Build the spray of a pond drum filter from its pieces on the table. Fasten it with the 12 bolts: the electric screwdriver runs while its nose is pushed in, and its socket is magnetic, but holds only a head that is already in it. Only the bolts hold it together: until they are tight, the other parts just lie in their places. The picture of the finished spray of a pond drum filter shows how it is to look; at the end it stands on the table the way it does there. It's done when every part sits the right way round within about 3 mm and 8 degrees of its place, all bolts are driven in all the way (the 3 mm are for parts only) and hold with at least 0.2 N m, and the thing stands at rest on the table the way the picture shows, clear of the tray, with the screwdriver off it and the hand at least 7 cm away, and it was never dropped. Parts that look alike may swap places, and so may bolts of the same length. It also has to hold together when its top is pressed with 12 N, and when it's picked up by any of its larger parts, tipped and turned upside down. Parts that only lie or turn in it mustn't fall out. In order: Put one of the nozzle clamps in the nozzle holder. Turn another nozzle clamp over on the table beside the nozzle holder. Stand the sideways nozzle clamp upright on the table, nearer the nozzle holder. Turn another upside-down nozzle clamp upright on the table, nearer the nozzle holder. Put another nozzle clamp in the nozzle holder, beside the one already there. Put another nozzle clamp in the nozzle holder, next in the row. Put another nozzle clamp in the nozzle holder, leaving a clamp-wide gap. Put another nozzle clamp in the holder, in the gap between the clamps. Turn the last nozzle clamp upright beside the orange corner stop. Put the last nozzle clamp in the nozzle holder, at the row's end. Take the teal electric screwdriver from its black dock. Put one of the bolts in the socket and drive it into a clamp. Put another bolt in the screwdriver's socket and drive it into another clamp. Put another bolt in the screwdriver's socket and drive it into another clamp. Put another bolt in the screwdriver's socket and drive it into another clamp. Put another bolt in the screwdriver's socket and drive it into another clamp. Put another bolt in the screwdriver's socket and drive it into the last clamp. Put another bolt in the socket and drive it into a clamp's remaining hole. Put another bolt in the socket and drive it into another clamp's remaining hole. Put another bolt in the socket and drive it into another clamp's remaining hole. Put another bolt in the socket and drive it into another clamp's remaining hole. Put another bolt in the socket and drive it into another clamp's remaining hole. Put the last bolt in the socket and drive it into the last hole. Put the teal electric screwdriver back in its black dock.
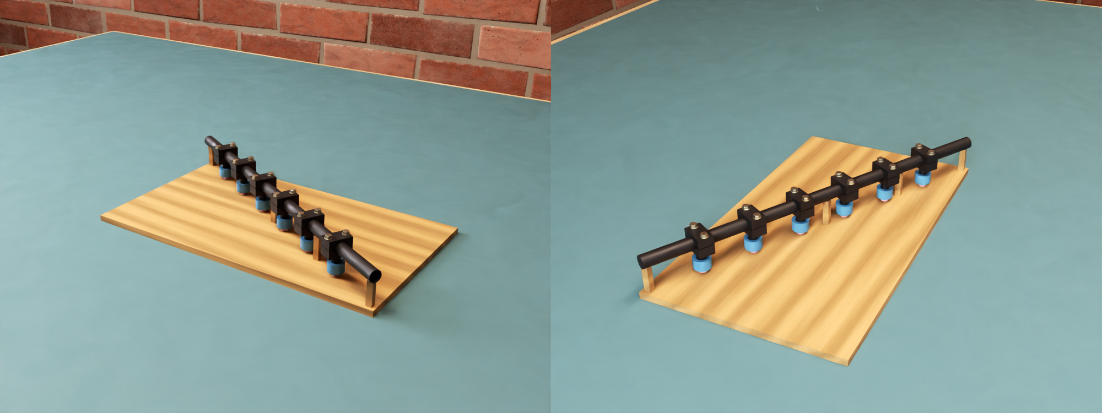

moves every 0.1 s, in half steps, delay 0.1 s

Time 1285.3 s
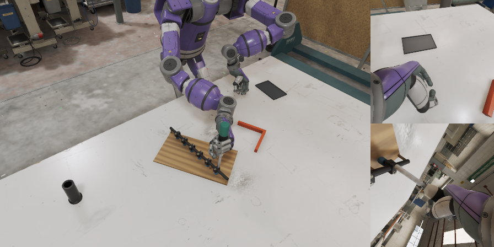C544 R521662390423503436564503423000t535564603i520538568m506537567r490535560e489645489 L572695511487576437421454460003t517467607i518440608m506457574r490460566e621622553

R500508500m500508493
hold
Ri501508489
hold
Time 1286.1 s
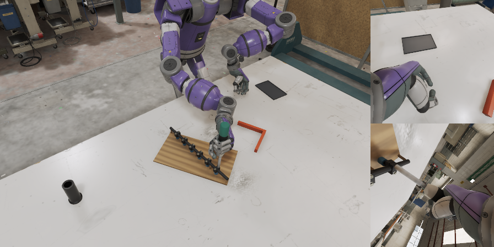C544 R521662390423503436564503423000t535564603i520538568m505537567r490535560e489645489 L572695511487576437421454460003t517467607i518440608m506457574r490460566e621622553

hold
hold
hold
Rm500508493
hold
Ri502508490m501508493
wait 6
Ri501509490
hold
Rm499508493
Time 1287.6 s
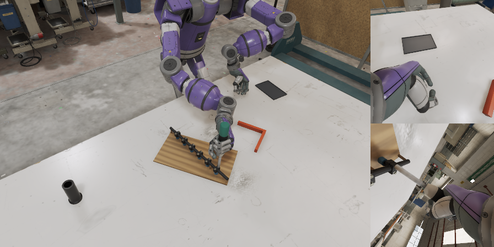C544 R521662390423503436564503423000t535564603i520538568m506537567r490535560e489645489 L572695511487576437421454460003t517467607i518440608m506457574r490460566e621622553

hold
hold
hold
hold
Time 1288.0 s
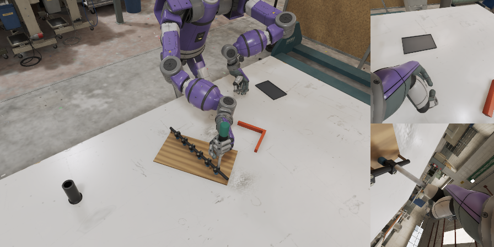C544 R521662390423503436564503423000t535564603i520538568m505537567r490535560e489645489 L572695511487576437421454460003t517467607i518440608m506457574r490460566e621622553

Ri501509489
hold
Rm500508493
hold
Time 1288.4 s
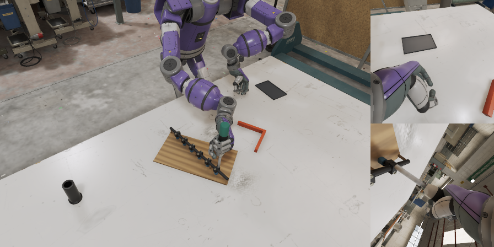C544 R521662390423503436564503423000t535564603i520538568m505537567r490535560e489645489 L572695511487576437421454460003t517467607i518440608m506457574r490460566e621622553

hold
hold
hold
Rm501508493
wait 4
Ri500509490
Rm500508493
hold
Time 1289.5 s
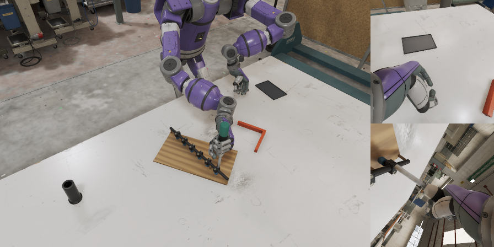C544 R521662390423503436564503423000t535564603i520538568m506537567r490535560e489645489 L572695511487576437421454460003t517467607i518440608m506457574r490460566e621622553

hold
hold
Ri501508489m499508493
hold
